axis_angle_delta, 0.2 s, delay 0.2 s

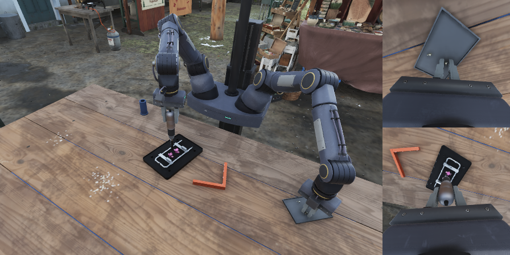R 564 -59 989, 0 0 -100, 33 -94 0, 34. L 546 511 777, -1 0 -100, 40 92 -1, 11. Base. Camera 1104 316 1474, -69 -36 -63, -48 88 2

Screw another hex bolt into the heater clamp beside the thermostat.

right position: 0.0 0.0 0.1; gripper: 0.0
left position: 1.1 -0.3 0.0
base: 0.0 0.0 0.0
